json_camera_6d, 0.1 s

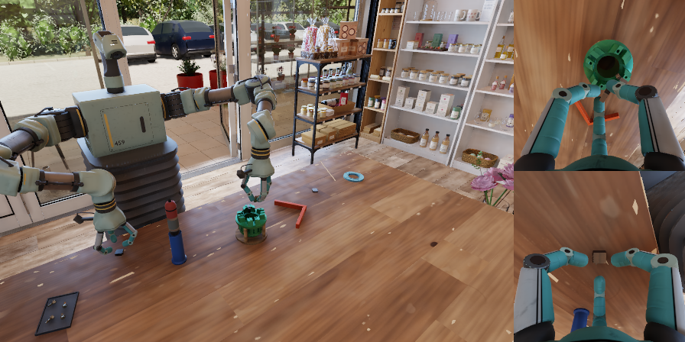R -457 246 995, 0 89 45, 40 -42 82, 37, tips 0 -26 132, 23 14 132, -23 14 132. L 6 91 1025, -4 92 39, -98 -11 16, 15, tips 0 20 146, 6 -4 142, -17 -10 146. Base. Camera 1460, -1 -89 -46
{"right": {"position": [-0.457, 0.246, 0.995], "rotation": [-0.917, -0.177, 0.358, 0.399, -0.415, 0.817], "gripper": 0.037, "thumb": [0.000, -0.026, 0.132], "index": [0.023, 0.014, 0.132], "middle": [-0.023, 0.014, 0.132]}, "left": {"position": [0.006, 0.091, 1.025], "rotation": [-0.189, 0.375, -0.908, -0.981, -0.105, 0.161], "gripper": 0.015, "thumb": [0.000, 0.020, 0.146], "index": [0.006, -0.004, 0.142], "middle": [-0.017, -0.010, 0.146]}, "base": [0.000, 0.000, 0.000]}

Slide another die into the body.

{"right": {"position": [-0.457, 0.247, 0.996], "rotation": [-0.917, -0.176, 0.358, 0.399, -0.414, 0.818], "gripper": 0.037, "thumb": [0.000, -0.026, 0.132], "index": [0.024, 0.013, 0.133], "middle": [-0.023, 0.014, 0.132]}, "left": {"position": [0.018, 0.102, 1.029], "rotation": [-0.318, 0.375, -0.870, -0.948, -0.129, 0.291], "gripper": 0.000, "thumb": [0.000, 0.011, 0.142], "index": [0.006, -0.003, 0.142], "middle": [-0.009, 0.002, 0.140]}, "base": [0.000, 0.000, 0.000]}
